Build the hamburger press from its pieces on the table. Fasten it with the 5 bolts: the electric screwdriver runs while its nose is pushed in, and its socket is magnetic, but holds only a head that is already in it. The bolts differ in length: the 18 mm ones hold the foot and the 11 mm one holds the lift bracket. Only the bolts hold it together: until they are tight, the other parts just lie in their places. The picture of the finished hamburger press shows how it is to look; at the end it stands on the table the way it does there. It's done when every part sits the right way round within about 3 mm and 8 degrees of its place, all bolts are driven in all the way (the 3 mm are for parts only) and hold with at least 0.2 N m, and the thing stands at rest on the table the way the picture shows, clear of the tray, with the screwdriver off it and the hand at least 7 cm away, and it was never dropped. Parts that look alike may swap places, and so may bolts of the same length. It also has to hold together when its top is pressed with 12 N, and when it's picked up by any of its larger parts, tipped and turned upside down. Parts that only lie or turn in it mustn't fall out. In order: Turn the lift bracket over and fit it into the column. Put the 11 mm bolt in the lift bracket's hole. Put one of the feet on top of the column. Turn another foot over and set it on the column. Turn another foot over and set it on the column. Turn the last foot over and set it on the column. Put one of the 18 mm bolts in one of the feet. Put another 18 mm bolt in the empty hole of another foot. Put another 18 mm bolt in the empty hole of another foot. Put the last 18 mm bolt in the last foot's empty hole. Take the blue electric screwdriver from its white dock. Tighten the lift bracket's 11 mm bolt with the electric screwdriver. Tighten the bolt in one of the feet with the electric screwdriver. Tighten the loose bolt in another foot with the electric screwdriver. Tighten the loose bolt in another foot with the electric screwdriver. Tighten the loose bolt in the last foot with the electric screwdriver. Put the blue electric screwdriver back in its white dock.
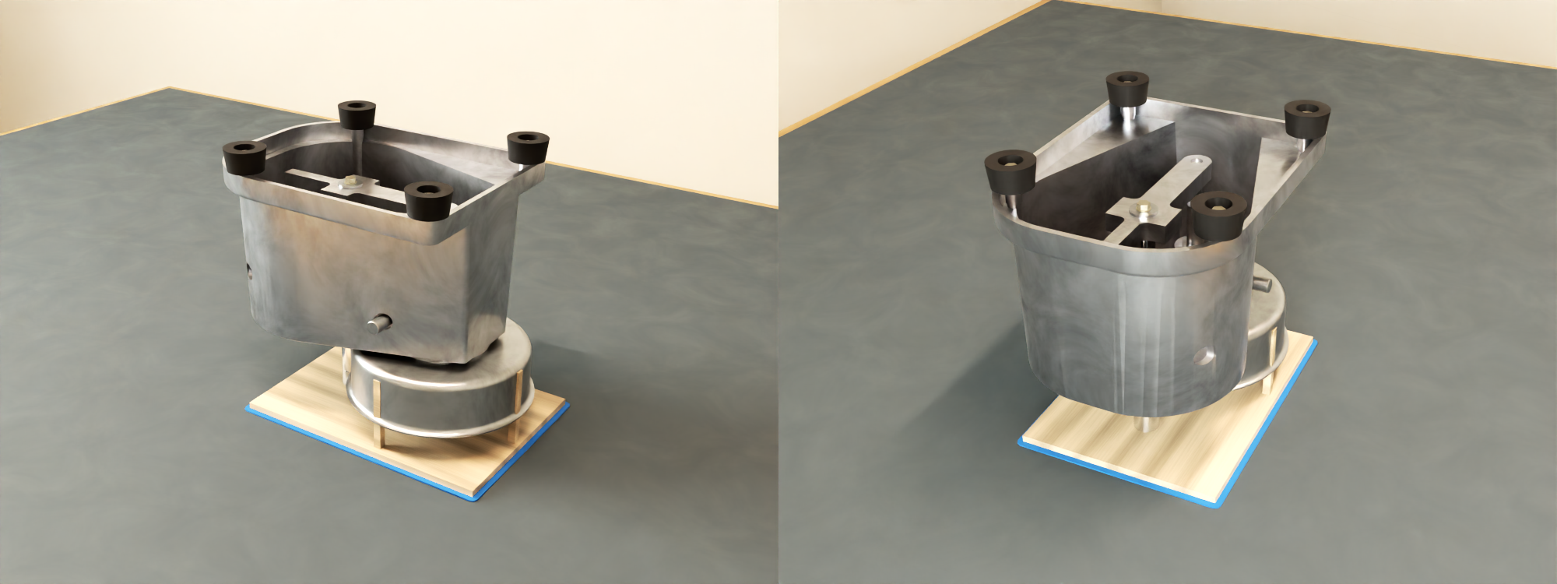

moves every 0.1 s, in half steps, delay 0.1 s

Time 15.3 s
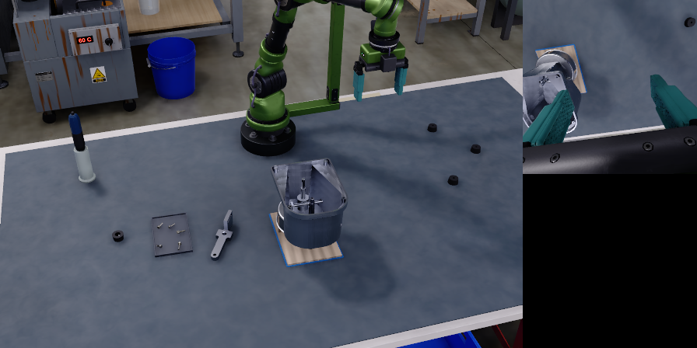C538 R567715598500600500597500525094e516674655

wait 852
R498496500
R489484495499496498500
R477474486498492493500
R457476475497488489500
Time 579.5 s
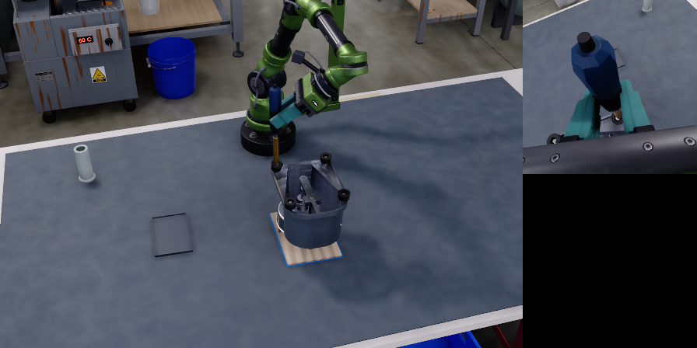C538 R503718577423564501501500600027e522677650

R498504501
R498504501
hold
hold
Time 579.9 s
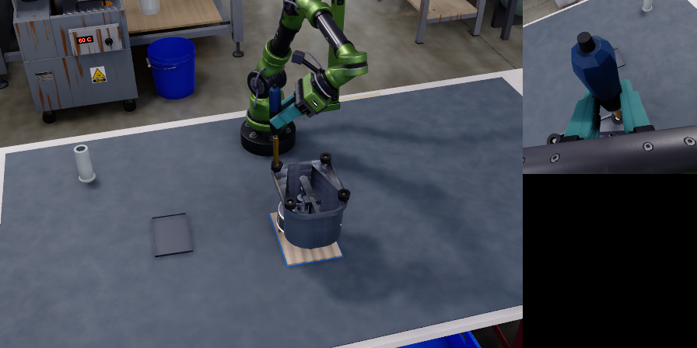C538 R503718577423564501501500600027e522677650

hold
hold
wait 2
R498498501
hold
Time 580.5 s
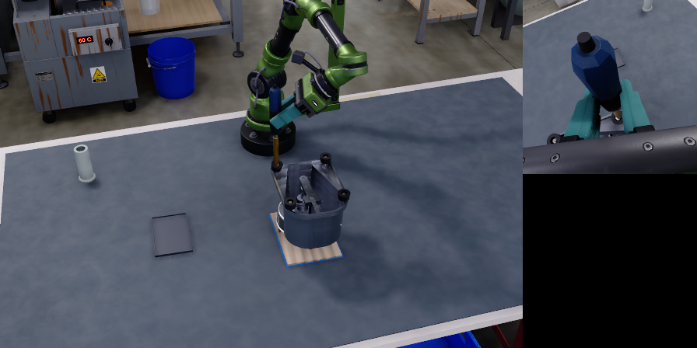C538 R503718577423564500501500600027e522677650

R500500500
hold
R500502500
hold
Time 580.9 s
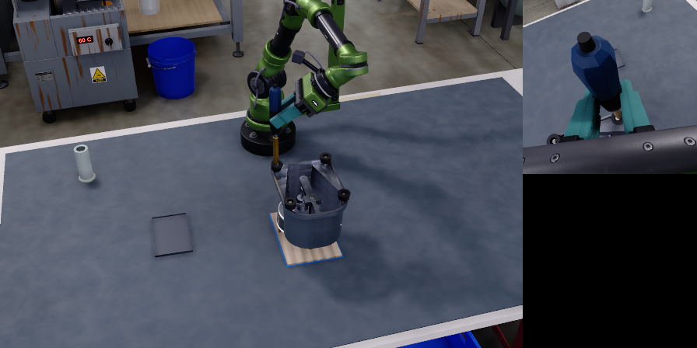C538 R503718577423564501501500600027e522677650

R498504500
hold
hold
R500504502
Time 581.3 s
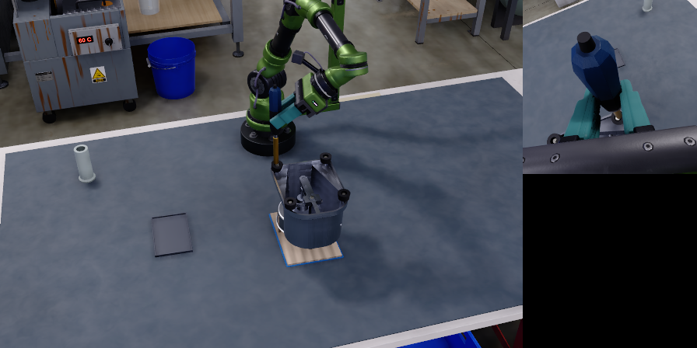C538 R503718577423564501501500600027e522677650

hold
hold
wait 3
R498500501
R498498501
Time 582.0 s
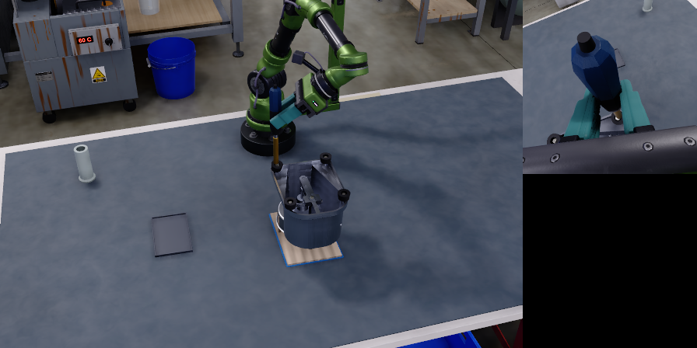C538 R503718577423564500501500600027e522677650

hold
hold
R500500500
R500502500
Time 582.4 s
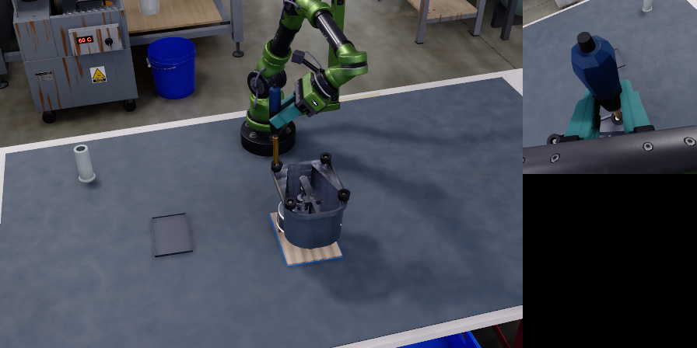C538 R503718577423564501501500600027e522677650

hold
R500504500
hold
hold
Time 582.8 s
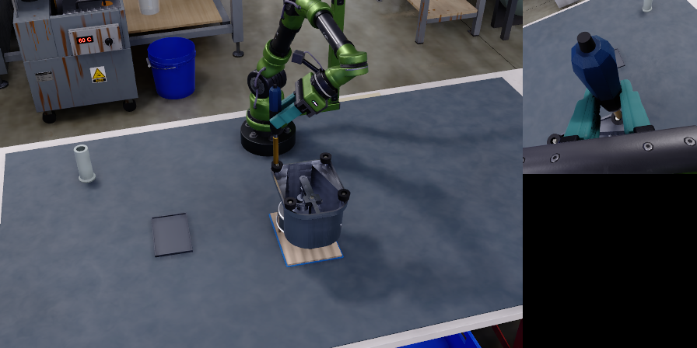C538 R503718577423564501501500600027e522677650

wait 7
R498500501
R498498501
hold
R500500500
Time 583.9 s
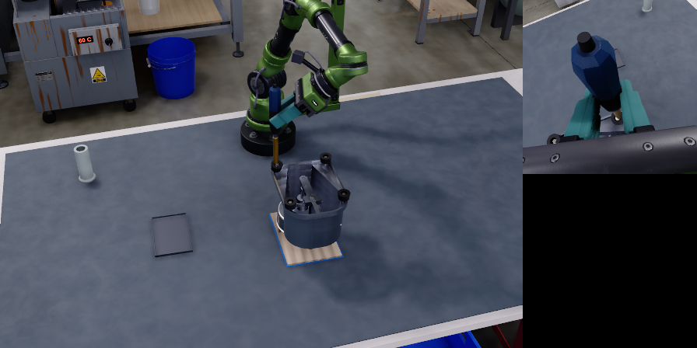C538 R503718577423564501501500600027e522677650

R500502500
R500504500
hold
hold
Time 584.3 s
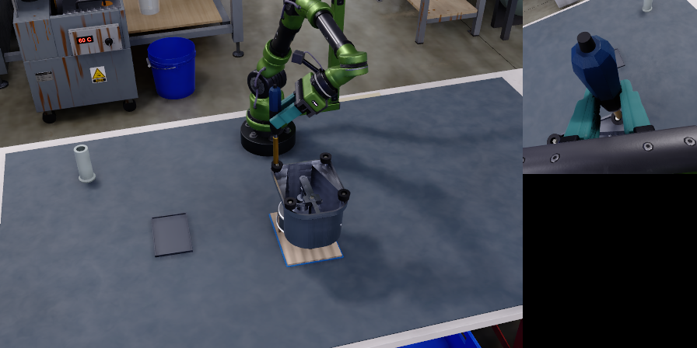C538 R503718577423564501501500600027e522677650

hold
hold
hold
hold
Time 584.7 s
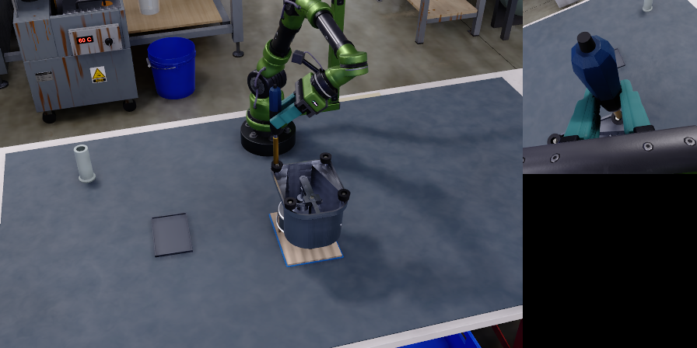C538 R503718577423564500501500600027e522677650

hold
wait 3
R500500502
R500498502
hold
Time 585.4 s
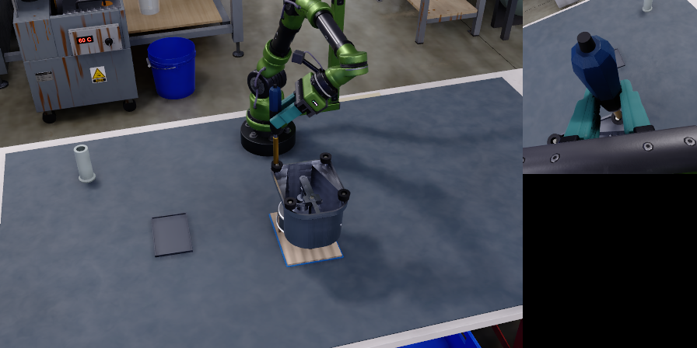C538 R503718577423564501501500600027e522677650

R500500500
R500502500
R500504500
hold
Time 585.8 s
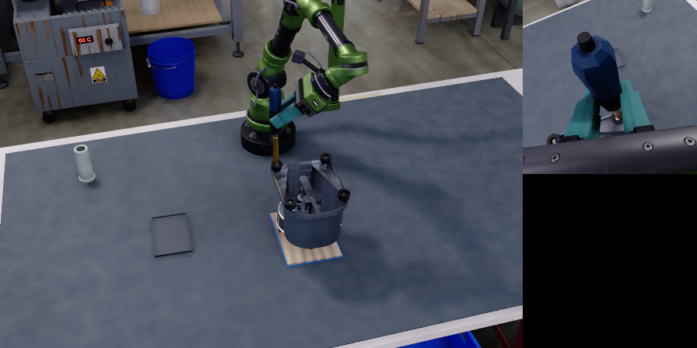C538 R503718577423564501501500600027e522677650

R498504500
hold
hold
hold
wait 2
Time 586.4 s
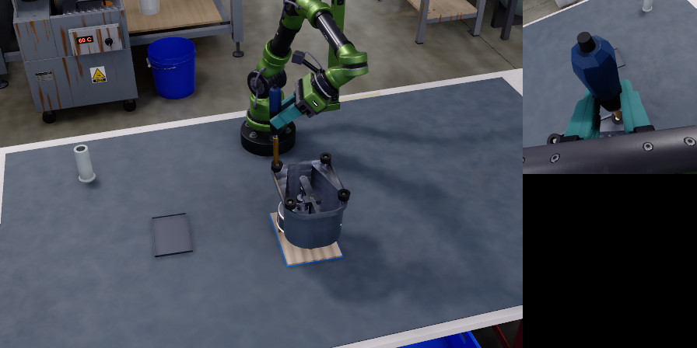C538 R503718577423564501501500600027e522677650

hold
hold
R500502502
R500498502
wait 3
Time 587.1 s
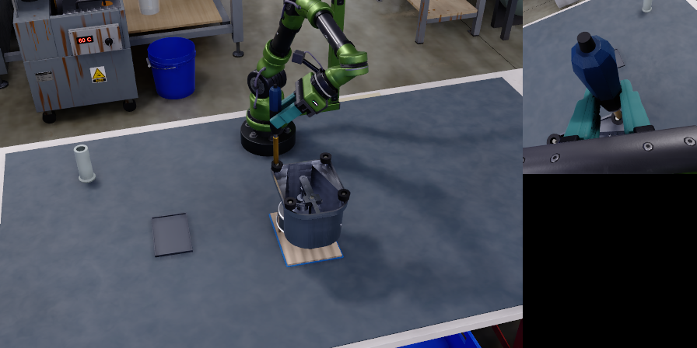C538 R503718577423563501501500600027e522677650

R498502500
hold
R500504500
hold
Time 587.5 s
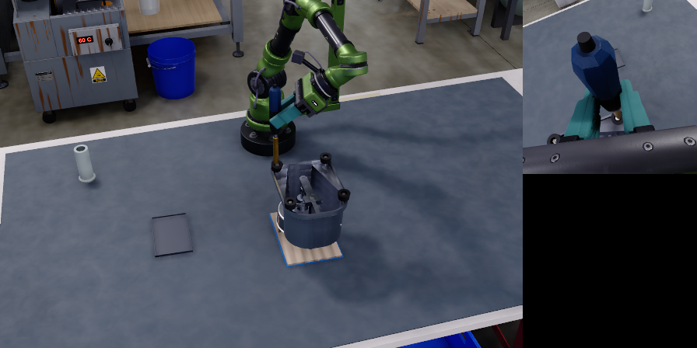C538 R503718577423564501501500600027e522677650

R500504502
hold
hold
Re493498496
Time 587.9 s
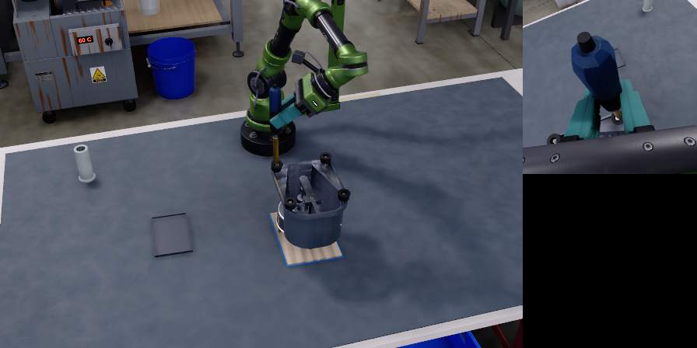C538 R503718577423564500501500600027e522677650

hold
hold
hold
R500500500
R500498500
